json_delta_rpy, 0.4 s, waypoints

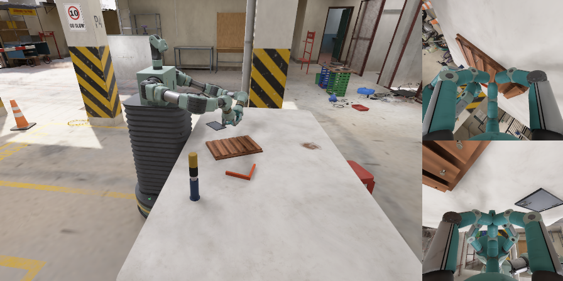R 524 -21 95, 18 54 -82, -69 66 29, 1, tips 0 -9 132, 7 4 131, -7 4 131. L 535 8 73, -23 -72 -66, 21 63 -75, 11, tips 0 13 132, 12 -7 133, -12 -7 133. Base. Camera 585 -1430 702, -13 88 -47, 99 14 0

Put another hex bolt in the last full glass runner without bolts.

{"right": {"position": {"x": -3.8, "y": -37.7, "z": 3.2}, "rotation": {"roll": -4.2, "pitch": 1.4, "yaw": -0.1}, "thumb": {"thumb_x": 0.0, "thumb_y": 1.6, "thumb_z": -1.0}, "index": {"index_x": -3.5, "index_y": -1.7, "index_z": -1.9}, "middle": {"middle_x": 3.2, "middle_y": -1.8, "middle_z": -2.2}}, "left": {"position": {"x": -51.8, "y": 52.6, "z": -3.4}, "rotation": {"roll": 11.5, "pitch": -11.1, "yaw": -22.1}, "thumb": {"thumb_x": 0.0, "thumb_y": 0.8, "thumb_z": 0.8}, "index": {"index_x": 0.3, "index_y": 0.0, "index_z": -0.3}, "middle": {"middle_x": -0.1, "middle_y": -0.2, "middle_z": 0.4}}, "base": {"forward": 0.0, "left": -0.1, "turn_left": 0.0}}
